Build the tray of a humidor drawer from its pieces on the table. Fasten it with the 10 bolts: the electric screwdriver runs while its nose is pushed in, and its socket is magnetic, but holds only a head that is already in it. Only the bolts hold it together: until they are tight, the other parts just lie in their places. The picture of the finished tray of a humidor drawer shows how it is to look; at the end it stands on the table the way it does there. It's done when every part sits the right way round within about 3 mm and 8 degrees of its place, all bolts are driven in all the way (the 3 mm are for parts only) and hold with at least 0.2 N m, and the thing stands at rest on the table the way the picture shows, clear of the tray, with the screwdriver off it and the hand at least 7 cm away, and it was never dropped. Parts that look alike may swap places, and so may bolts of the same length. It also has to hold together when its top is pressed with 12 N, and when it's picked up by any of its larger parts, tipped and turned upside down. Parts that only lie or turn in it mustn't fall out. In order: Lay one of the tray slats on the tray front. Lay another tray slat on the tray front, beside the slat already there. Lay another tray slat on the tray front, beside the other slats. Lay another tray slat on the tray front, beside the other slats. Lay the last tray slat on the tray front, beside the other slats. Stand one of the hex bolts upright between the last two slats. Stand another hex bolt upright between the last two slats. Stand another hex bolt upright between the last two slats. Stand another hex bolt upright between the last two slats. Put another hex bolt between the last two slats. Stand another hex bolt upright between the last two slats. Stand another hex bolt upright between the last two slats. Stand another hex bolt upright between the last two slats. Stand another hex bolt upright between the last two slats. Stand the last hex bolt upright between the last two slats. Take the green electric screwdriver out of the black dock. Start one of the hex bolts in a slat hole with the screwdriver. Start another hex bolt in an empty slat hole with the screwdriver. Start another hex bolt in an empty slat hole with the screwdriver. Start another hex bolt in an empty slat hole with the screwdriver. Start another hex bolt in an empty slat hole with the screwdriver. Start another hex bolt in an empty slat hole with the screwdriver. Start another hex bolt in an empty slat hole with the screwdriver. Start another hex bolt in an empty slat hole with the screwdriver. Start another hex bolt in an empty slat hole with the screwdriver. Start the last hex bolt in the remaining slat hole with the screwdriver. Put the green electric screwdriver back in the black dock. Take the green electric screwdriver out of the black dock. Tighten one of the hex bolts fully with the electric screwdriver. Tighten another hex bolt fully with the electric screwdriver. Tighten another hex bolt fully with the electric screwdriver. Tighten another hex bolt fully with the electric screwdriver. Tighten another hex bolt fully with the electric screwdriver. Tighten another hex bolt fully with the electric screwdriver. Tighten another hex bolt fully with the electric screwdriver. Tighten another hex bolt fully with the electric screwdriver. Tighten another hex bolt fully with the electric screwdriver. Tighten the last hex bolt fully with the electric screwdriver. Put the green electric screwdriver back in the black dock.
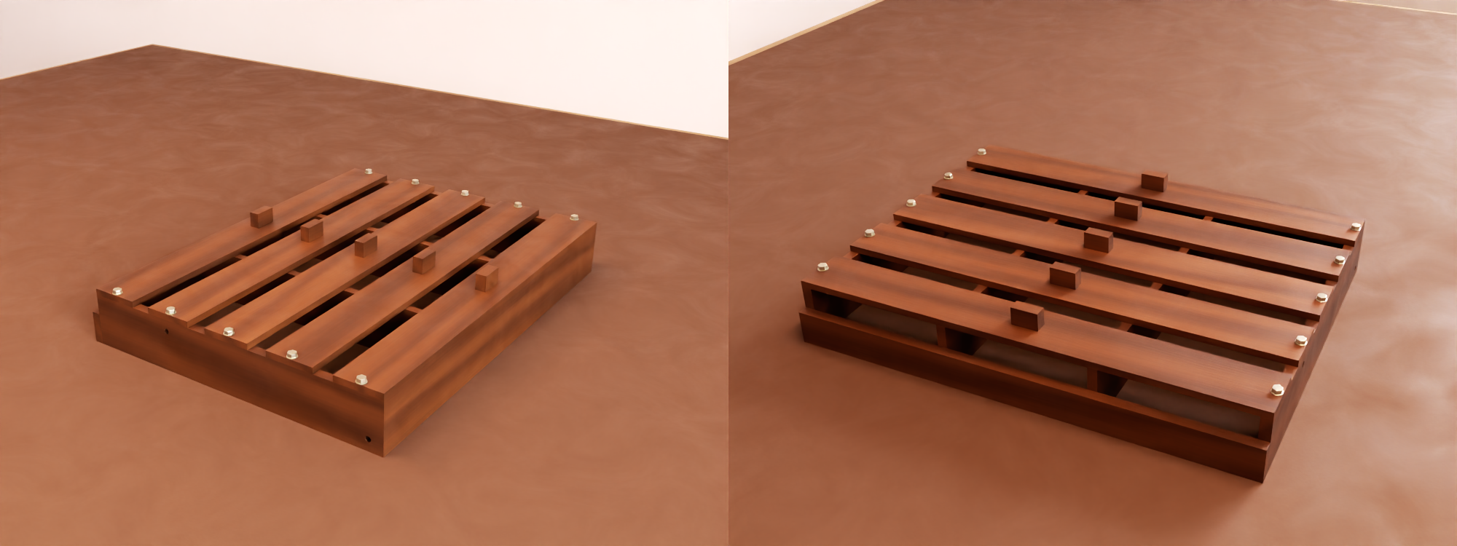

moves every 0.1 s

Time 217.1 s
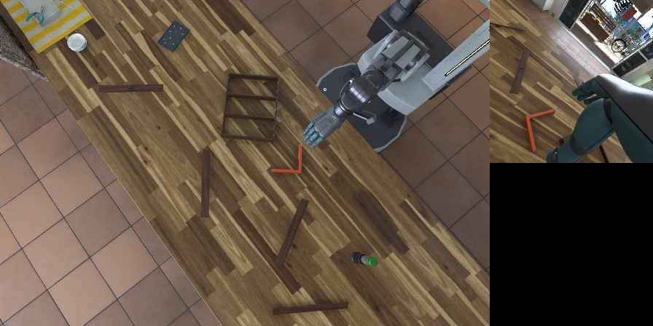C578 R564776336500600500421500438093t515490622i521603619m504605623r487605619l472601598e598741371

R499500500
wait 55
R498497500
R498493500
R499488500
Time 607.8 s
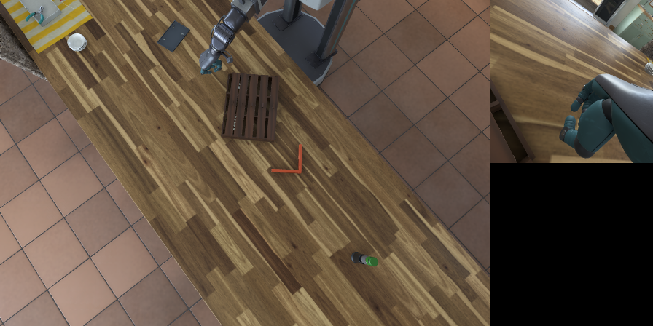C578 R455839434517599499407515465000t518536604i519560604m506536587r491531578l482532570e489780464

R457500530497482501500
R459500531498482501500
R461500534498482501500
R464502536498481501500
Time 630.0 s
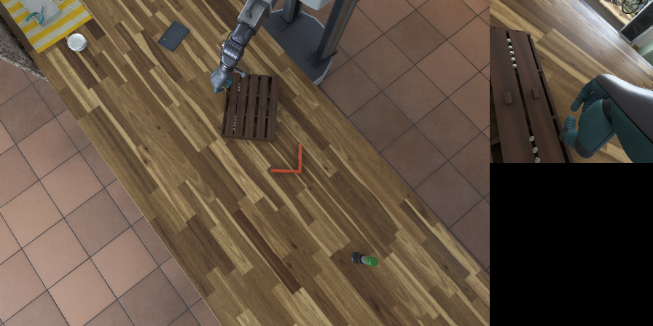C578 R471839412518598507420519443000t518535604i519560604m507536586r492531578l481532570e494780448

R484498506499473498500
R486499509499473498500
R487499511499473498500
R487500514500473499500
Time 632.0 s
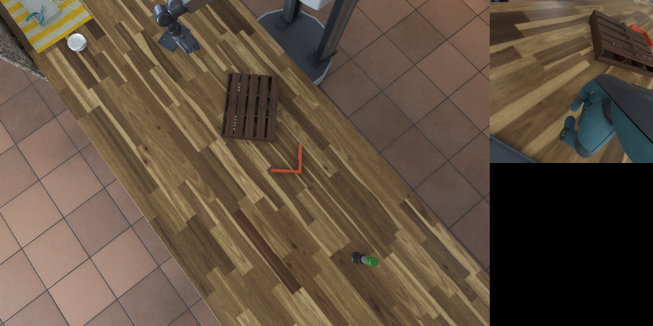C578 R427845472486596523584524451000t518535604i519561604m507536586r492531578l481532570e430785482

R466507542503478501500
R466506541502478501500
R467505541502479501500
R470506538503481501500
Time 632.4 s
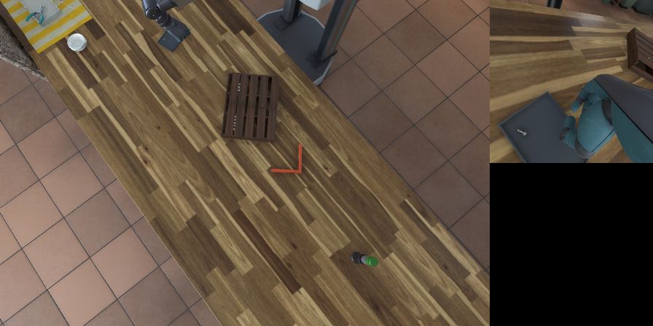C578 R412847489479596518595525480000t518535604i519561604m507536586r492531578l481532570e418788491

R475509531503484501500
R482512521502489501500
R491514510
R496512503501498501500
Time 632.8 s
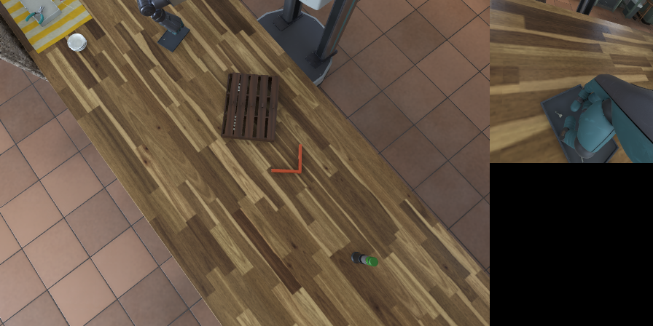C578 R405852499475596516597525496000t518535604i519561604m507536586r492531578l481532570e413792495

R499506500
hold
hold
hold
hold
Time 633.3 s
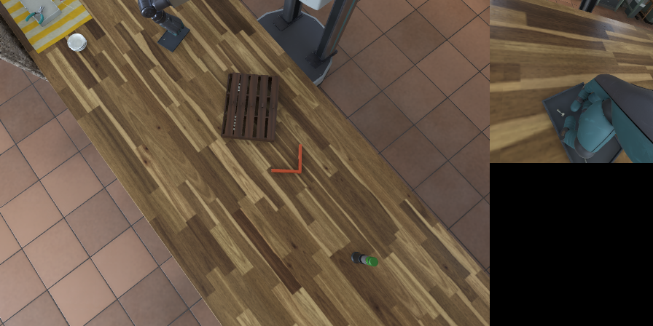C578 R405854499475595516596526497000t518535604i519561604m507536586r492531578l481532570e413793495

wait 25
R499501501
R500502504
R500503507
R500504509
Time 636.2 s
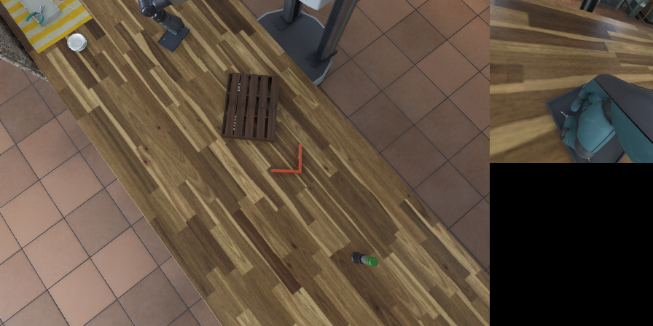C578 R405854501475595516596526497000t518535604i519561604m507536586r492531578l481532570e413794496

R500506508
R500507505501500500500
R500505502
R500502500
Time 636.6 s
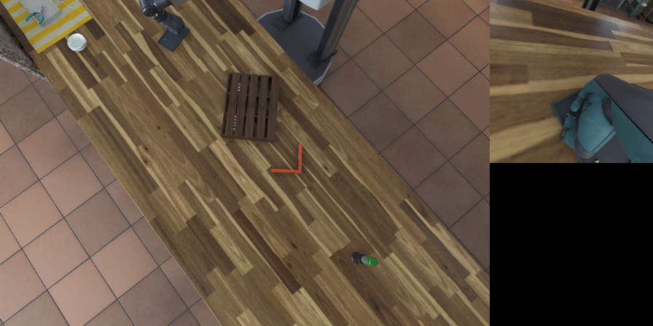C578 R405857503475595517596526497000t518535604i519561604m507536586r492531578l481532570e413796498

R500501500
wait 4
R499501500
R500502500
R500502500
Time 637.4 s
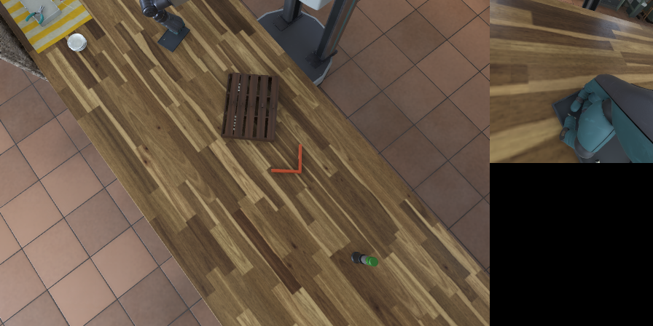C578 R405857503475595517596526497000t518535604i519559603m507536586r492531578l481532570e413796498

hold
R499502500
Rt500502500i500500501
Rt500502499i500499500r500500499l501500500
R499502500t500504498i500497499m500498496r500499496l502499497
Rt500505498i500496499l502499496
Rm500498496r500499496
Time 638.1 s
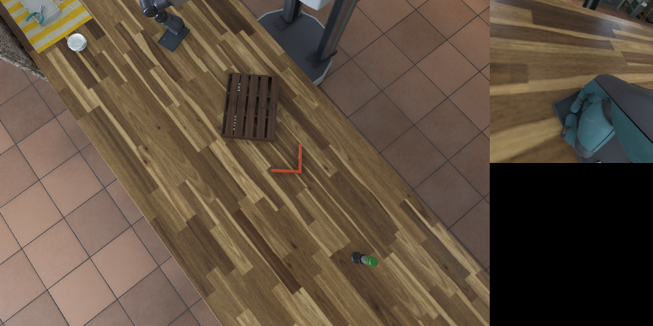C578 R405858503475595517596526497000t518539602i519556602m507535583r492530575l482531568e413797498

R499501500t500503499i500497499m500498496r500499496l502499496
R500502500t500502500i500499500m500499496r500499496l501499496
Rt500503499i500498499m500499496r500499496l501499496
Rm500499496r500499496l501500497
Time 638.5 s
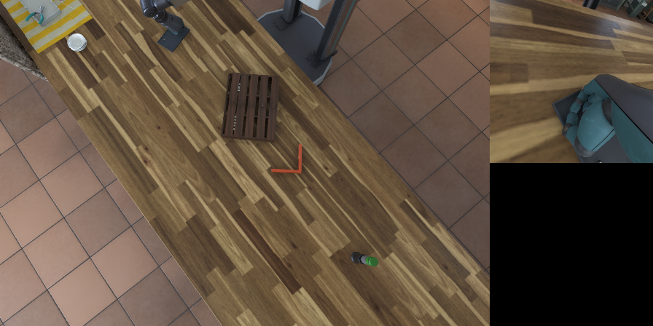C578 R405858503474595517596526497000t517542602i520554601m507533579r492529571l483530563e413797498

Rt500502500m500499496r500499496
Rt500503500i500498500r500500496l501501498
Rt501503499m500500497
Rm500500497r500500497l500501498
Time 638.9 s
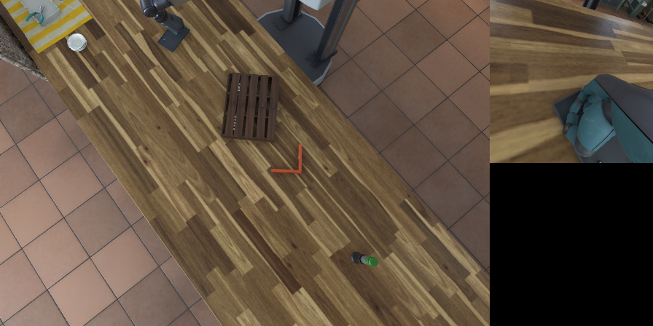C578 R405858503474595517596526497000t517542602i520553602m507532574r492529567l483531559e413797498

Rt501504499i501497499m500500497r500500496l500500498
Rm500500497
R499500499t500503499i500498499
R499498499i500499499m500501500r499501499l501500501
R500496500m500501502l501500502
